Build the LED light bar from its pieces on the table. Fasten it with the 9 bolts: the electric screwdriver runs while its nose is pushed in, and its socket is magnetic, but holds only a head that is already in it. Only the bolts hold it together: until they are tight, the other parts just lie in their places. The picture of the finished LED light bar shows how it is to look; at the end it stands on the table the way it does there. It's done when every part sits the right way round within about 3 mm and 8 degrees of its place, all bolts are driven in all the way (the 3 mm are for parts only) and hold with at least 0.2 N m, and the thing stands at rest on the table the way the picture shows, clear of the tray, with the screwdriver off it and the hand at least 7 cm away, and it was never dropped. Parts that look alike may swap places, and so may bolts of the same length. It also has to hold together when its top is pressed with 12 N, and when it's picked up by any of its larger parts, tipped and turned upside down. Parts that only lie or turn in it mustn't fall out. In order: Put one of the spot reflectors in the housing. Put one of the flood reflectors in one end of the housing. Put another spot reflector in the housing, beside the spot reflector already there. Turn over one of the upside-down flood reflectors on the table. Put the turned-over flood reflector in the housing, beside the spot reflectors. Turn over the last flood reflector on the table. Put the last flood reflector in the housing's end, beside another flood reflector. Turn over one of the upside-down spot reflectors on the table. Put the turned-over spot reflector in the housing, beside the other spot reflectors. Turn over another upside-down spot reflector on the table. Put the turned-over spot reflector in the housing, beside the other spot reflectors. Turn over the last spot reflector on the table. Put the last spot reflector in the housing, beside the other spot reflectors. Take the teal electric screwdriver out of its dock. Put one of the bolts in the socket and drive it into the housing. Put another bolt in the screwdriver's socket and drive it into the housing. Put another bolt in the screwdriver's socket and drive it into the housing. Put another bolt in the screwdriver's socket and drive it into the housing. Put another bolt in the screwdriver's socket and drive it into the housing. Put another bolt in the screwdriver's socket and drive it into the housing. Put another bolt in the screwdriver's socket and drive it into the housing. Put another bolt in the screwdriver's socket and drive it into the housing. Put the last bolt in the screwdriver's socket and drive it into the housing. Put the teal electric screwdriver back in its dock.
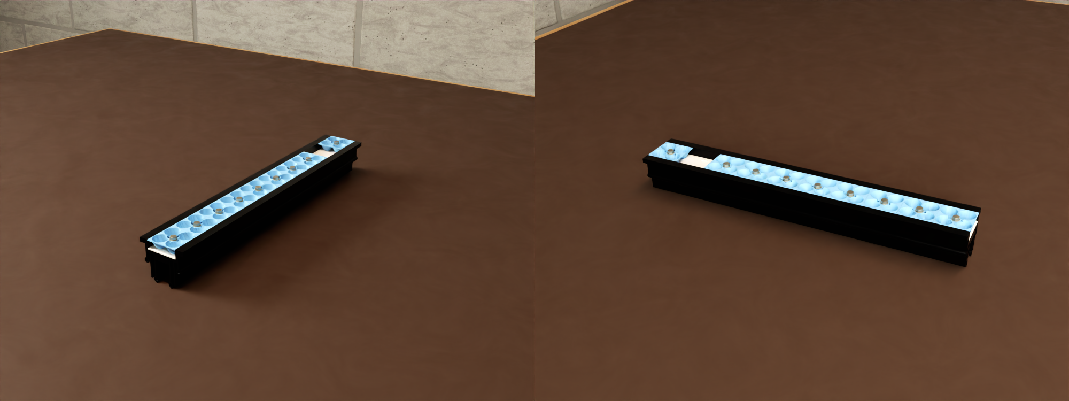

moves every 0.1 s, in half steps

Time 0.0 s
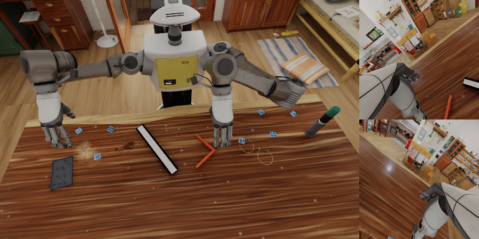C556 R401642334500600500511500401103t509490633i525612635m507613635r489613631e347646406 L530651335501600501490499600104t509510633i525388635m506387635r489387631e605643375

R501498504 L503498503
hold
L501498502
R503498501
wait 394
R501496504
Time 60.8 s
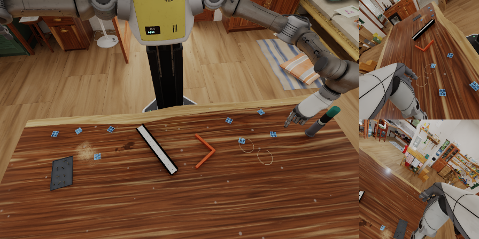C556 R384573353500600500511500401102t509490633i524612635m506604635r488609632e331578425 L621666360525596514584471545073t509510633i516388634m507453581r490457572e624619447

Ri493500499m500444454r500434456
Rm501467452r501452446
Rm501489475r502480457
Rm501497492r501497482
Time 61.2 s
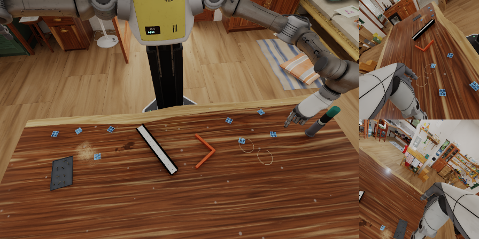C556 R384573353500600500511500401072t509490633i517608636m506548587r488543585e331578425 L621666360525596514584471545073t509510633i516388634m507453581r490457572e624619447

Rm500499496r501499493
Rr500501495
hold
hold
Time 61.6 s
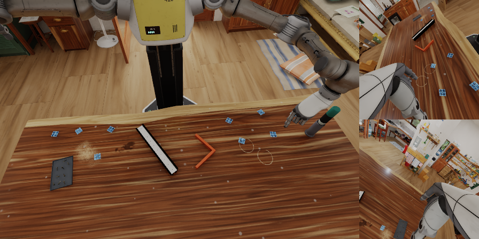C556 R384573353500600500511500401071t509490633i517608636m507547581r489543572e331578425 L621666360525596514584471545073t509510633i516388634m507453581r490457572e624619447

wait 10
R498502501
R496516493503494501500
R491542480508486504500e499516492
R485574465513476508500 Le496506493
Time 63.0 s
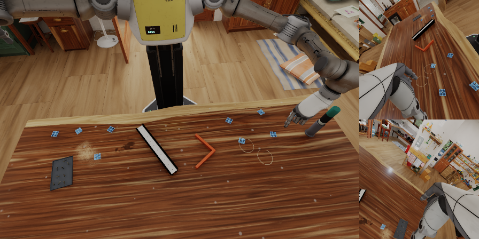C556 R384577351499600502516502401071t509490633i517608636m507547581r489543571e331579424 L621666360525596514584471545073t509510633i516388634m507453581r490457572e624619447

R477608453516466510500e500540487
R469642447518458511500
R460670448518452511500e499562492
R453698456516448512500
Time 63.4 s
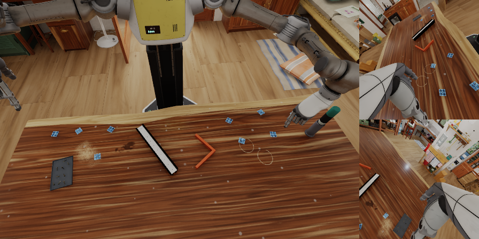C556 R377605341489598514543517411071t509490633i517608636m507547581r489543571e331590422 L621666360525596514584471545073t509510633i516388634m507453581r490457572e624620447

R447716471514446510500e499578503
R444728490513446508500 Le498502494
R444728509511448507500
R446714528508452506500
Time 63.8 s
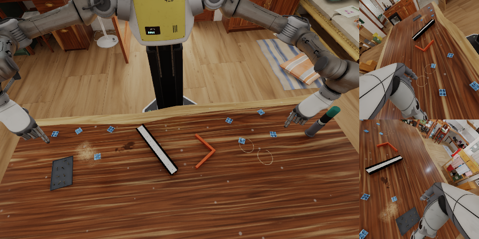C556 R365651337477596518571529436071t509490633i517608636m507547581r489543571e331606424 L621665360525596514584471545073t509510633i516388634m507453581r490457572e624620447

R450698541508456506500e503568522
R458662545506464505500
R469622541503472503500
R481578531501482502500
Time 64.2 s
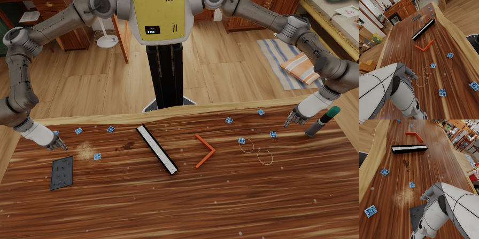C556 R356687345470594515585534459071t509490633i517608636m507547581r489543571e331618429 L621666360525596514584471545073t509510633i516388634m507453581r490457572e624620447

R491536518499490503500
R496510508
hold
hold
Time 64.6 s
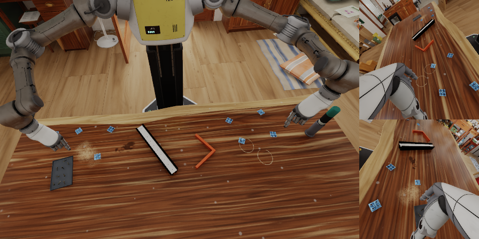C556 R354692347468594514586535463071t509490633i517608636m507547581r489543571e331620430 L621666360525596514584471545073t509510633i516388634m507453581r490457572e624620447

hold
hold
hold
R501498502
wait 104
Rt500501500i499503499 Lt500498501i500502501
R506500505501496497500 L494504506500498500500
R511502509503490497500t501503501i500502500 L485514511501496504500i500505501
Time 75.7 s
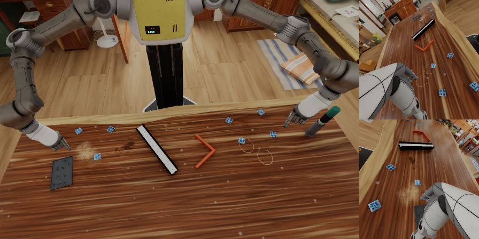C556 R355692347469594514587534464070t509491633i516608635m507547581r489543571e331620430 L621666360525596514584471546072t509509633i516389635m507453581r490457572e624620448

R522506516503482495500t500504501i500499500 L469528522502490508500t500496500i500506501
R534512521503472491500t500508502i500495502m500500499r500500499 L456540533504484511500t501496500i500506500
R541514523507466489500t500518502i500484503m500500497r500500497 L446548540504482513500t501494500i500505500
R543512524509464489500t501524501i501477503m500500496r500500497 L440552542505480515500t501493500i500505500
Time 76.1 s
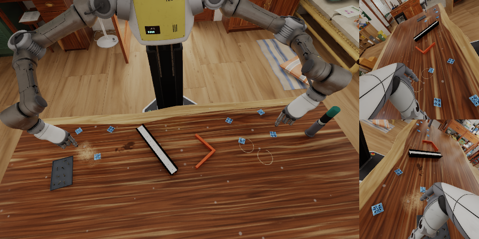C556 R361694350471595511594530482059t510499635i516603637m507547579r489543570e332622429 L612674366517597519581475553063t510504634i516397635m507453581r490457572e625625454

R546512525509462489500t500525500i501477502r500500497 L436556543505480517500t502490500i500507500
R546514525509462489500t499521499i501483500m500500497r500500497 L435558546504480518500t502490498i500509498
R545514523510462491500t499514498i501491497m500500497r500500497 L438556543504480518500t502489495i500511495
R543512524510462493500t499512497i501493496m500500497r500500497 L439556540504480518500t503490492i500510492
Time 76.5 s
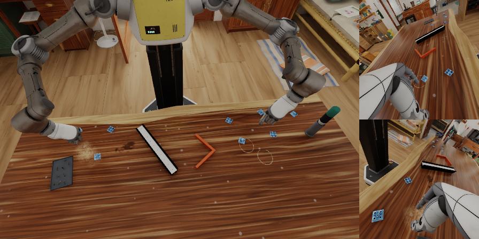C556 R370697354475596510597524507020t514524636i518573639m507547576r489543567e335625425 L599684374504597523576482563047t512493633i516406634m507453581r490457572e624633465

R543510524513464494500t498506497i501498496m500500497r500501497 L439556540502480518500t503490490i500510490
R544508526513464494500t498507497i500496496m500500497r500501497 L436558543502480518500t502492495i500505497
R544504526513464494500t498505496i500496497m500500497r500501497 L437558545502480518500t500492500i501507500m500500498r500499498
R541502525513464494500t498506497i500495498m500500497r500501497 L437558545500480519500t501485499i502515498m500500496r500500497
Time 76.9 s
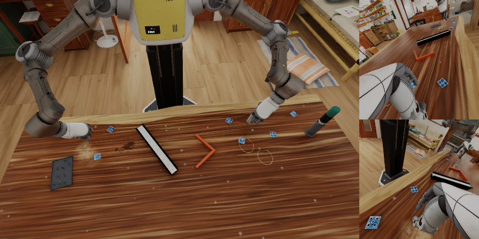C556 R380699360477597511591517538006t516535632i518567633m507547571r489544563e339629420 L584698383487596524566491574028t514480624i516417627m507453580r490457571e620642475

R541502523513464496500t498502498i500499500m500500497 L441554544499482517500t501478495i503523492r500500497
R543504522514464498500t497501499i500499500m500501497r500501498 L446548540500484515500t501481494m500500496r500500497
R545510522512462498500t497499500i500501500r500501499 L459536530499488511500t499509499i499490500m500500502r500500502
R547518523513462500500t498503498i501497498m500502499r500502499 L473524519498492507500
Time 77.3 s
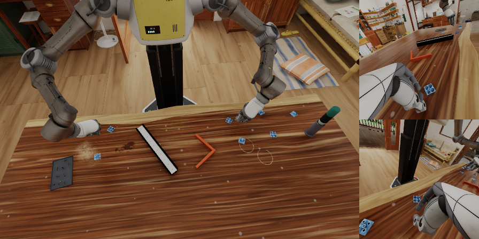C556 R389701364476596514578510562003t517537630i518565633m507548568r489546560e345633414 L572708391474594522558497582001t518462620i519436620m507453576r490457568e615650486

R547524523513462500500t498504498e542520459 L485510511499496504500i498485503m500501503
R547528523515464501500t498502499i500499500m500501499e542506453 L494504506m500500502
R543528522513464502500t497479501i498514494m500498513r500497511e541496449
R540528521511466503500t498483494i497518494e540496454
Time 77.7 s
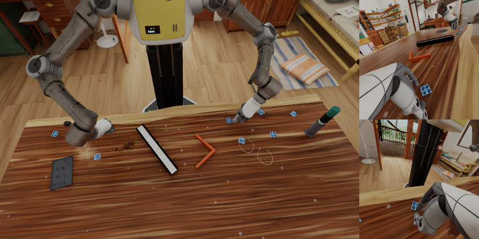C556 R398706368472595516561504579001t517539629i519563632m507549567r489547560e353635405 L570710392472594521556498583024t515477622i517421623m507454579r490457571e614651487

R531520518509474501500t499488494m500499511e532498463
R521512514506482500500t500497494i499505497r500499504
R509506510t500500499i500500498e514498485
R501502504500496500500t500501500
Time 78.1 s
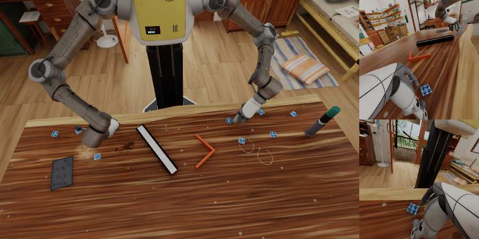C556 R404710371468593516545500589024t515523623i517579624m507547580r489543571e358634399 L570710392472594521556498583024t515478622i517421623m507453580r490457571e614651487

Rt500499500
Rt500500499
R501498502t500499499
hold
hold
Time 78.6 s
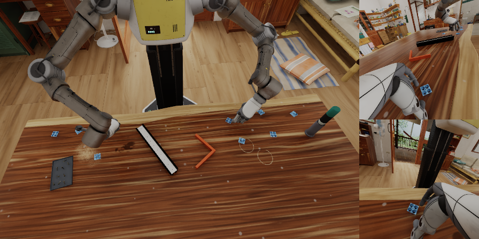C556 R404710371468593516545500589024t515523622i517579624m507547580r489543572e358634399 L570710392472594521556498583024t515478622i517421623m507453580r490457571e614651487

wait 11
L498500501t500499500
L491504499
L484510497
L477516493t500496499i500504499m500500499r500500499
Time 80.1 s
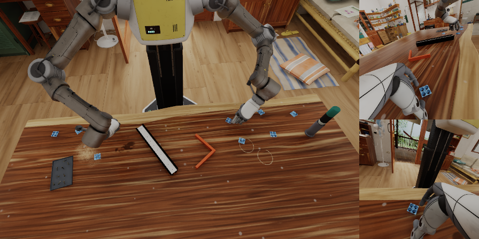C556 R404710371468593516545500589024t515523622i517579624m507547580r489543572e358634399 L568712391472594521556498583023t515477622i517421623m507453580r490457571e613652487

L474520491m500500497r500500497
L481522493t500501500i500500501m500500499r500500499
L489520497t500502501i500498501m500500501r500500501
L496514501
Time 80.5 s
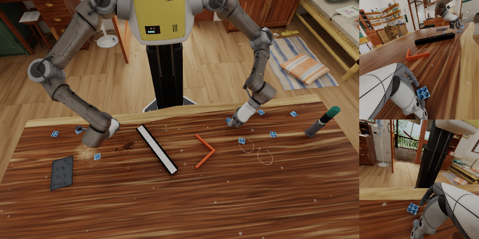C556 R404710371468593516545500589024t515523622i517579624m507547580r489543572e358634399 L565716390472593521556498583022t515476622i517423624m507453579r490457570e610656485

L499508503
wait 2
Lt500499500i500501500
Lt501495500i500504500
Lt501492500i500508500
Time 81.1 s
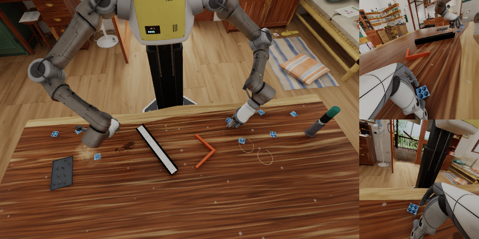C556 R404710371468593516545500589024t515523622i517579624m507547580r489543572e358634399 L565717390472594521556498583021t515475622i517423624m507453580r490457571e610656485

Lt501495500i501505500
Lt501495500i501505500
Lt500499499i500501499
Lt500496499i500504499m500500498r500500498
L499498503m500500496r500500497
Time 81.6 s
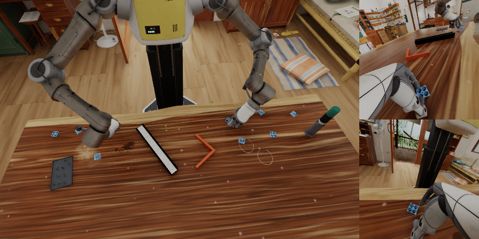C556 R404710371468593516545500589024t515523622i517579624m507547580r489543572e358634399 L565717390472594521556498583012t516470622i518429623m507453579r490457571e610656485

L499496503t500496499r500500497
L499494503t500496499i500503499m500500497r500500497
L499490503t500496499m500500497r500500497
L499482503i501504499m500500497
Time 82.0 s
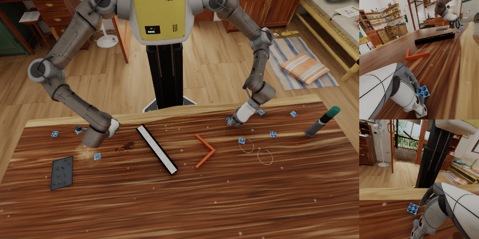C556 R404710371468593516545500589024t515523622i517579624m507547580r489543572e358634399 L565716390472594521556498583011t517468622i518430624m507453575r490457567e610656485

L499474503m500500497r500499498
L500476500m500499498
Lr499499498
hold
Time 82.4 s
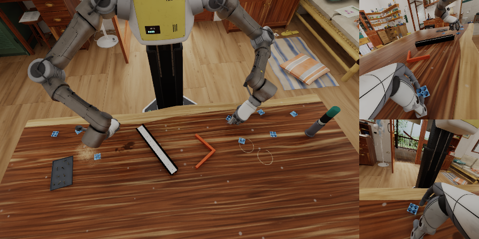C556 R404710371468593516545500589024t515523622i517579624m507547580r489543572e358634399 L565712390472594521556498583011t517468622i518430624m507452572r489456564e612654485

Lr500499499
hold
L499498503
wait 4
Li500504498
hold
hold
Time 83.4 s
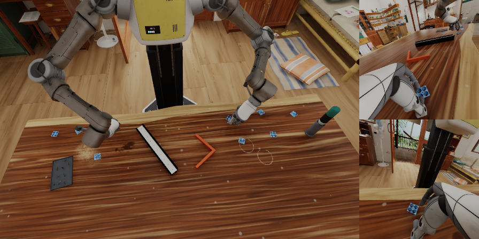C556 R404710371468593516545500589024t515523622i517579624m507547580r489543572e358634399 L565712390472594521556498583011t517469622i518430624m507452572r489455563e612654485

hold
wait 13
L493490498
L485478492
L467464481498502501500e496508474
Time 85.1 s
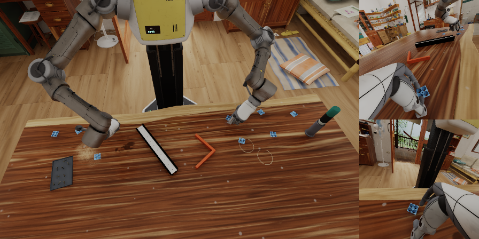C556 R404710371468593516545500589024t515523622i517579624m507547580r489543572e358634399 L564711390472594521556498583011t517469622i518430624m507452572r489455563e612654484

L449452472498504501500
L436450464500506500500
L428452460500508500500
L422466458499508503500
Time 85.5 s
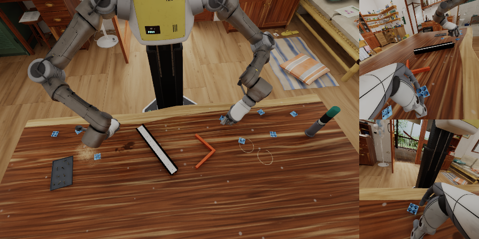C556 R404710371468593516545500589024t515523622i517579624m507547580r489543572e358634399 L551701382473594522560499580011t517469622i518430623m507452572r489455563e610656474

L417478455499508503500
L412490453498508501500e454534420
L409498451498508501500
L409500451498508501500
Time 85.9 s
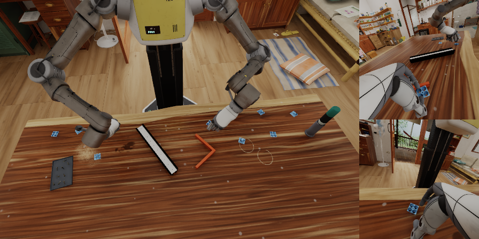C556 R404710371468593516545500589024t515523622i517579624m507547580r489543572e358634399 L533698372473594523565500576011t517469622i518430623m507452572r489455563e602663458

L414498454498508501500
L415498456498508501500
L415498456498508501500
L413498452496508501500
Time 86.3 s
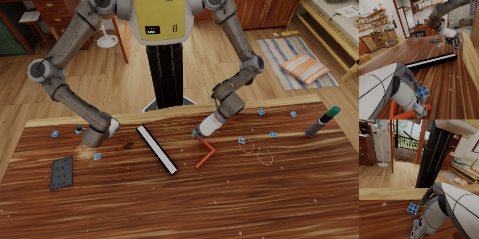C556 R404710371468593516545500589024t515523622i517579624m507547580r489543572e358634399 L515699362474593525569500572011t517469622i518430623m507452572r489455563e590666442

L411496451496508501500
L409496451497506499500
L410498453497506499500
L412504453496508501500e424498438
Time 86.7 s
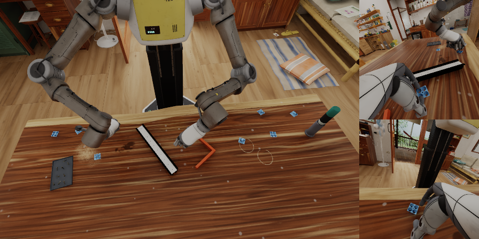C556 R404710371468593516545500589024t515523622i517579624m507547580r489543572e358634399 L496698351476594525573500568011t517469622i518430623m507452572r489455563e577666427

L416510453496508501500
L420516454496506501500
L425522457498506501500
L443520466498504501500
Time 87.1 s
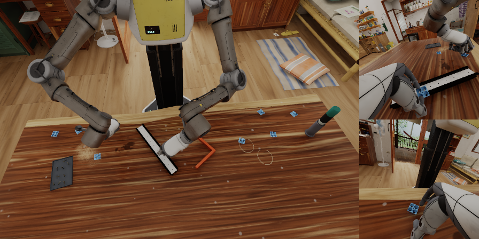C556 R404710371468593516545500589024t515523622i517579624m507547580r489543572e358634399 L480701342477594526577501564011t517469622i518430623m507452572r489455563e561664415

L464512478496502501500
L486506490
L497500497498500501500
hold
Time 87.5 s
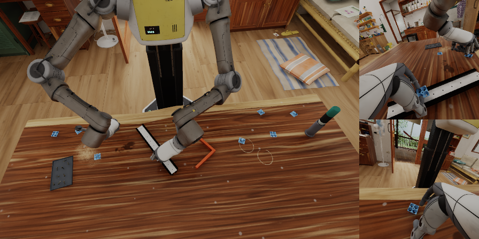C556 R404710371468593516545500589024t515523622i517579624m507547580r489543572e358634399 L473704338477594526578502562011t517469622i518430623m507452572r489455563e556663412

hold
hold
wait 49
L501500504
L503506503500502500500
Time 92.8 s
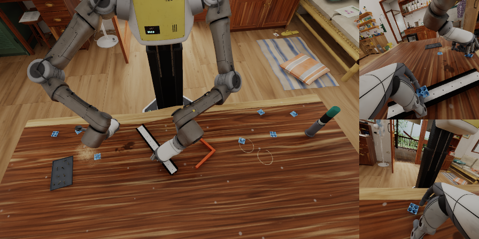C556 R404710371468593516545500589024t515523622i517579624m507547580r489543572e358634399 L473704338477594525578502563011t517469622i518430623m507452572r489455563e556663412

L503512503500504500500
L505516503499504498500
L503514503
L503508503
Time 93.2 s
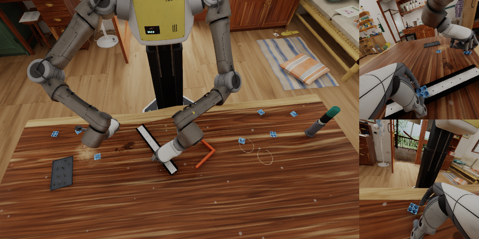C556 R404710371468593516545500589024t515523622i517579624m507547580r489543572e358634399 L474707338479594526579501561011t517469622i518430623m507452572r489455563e555663412

hold
hold
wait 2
L501500502
hold
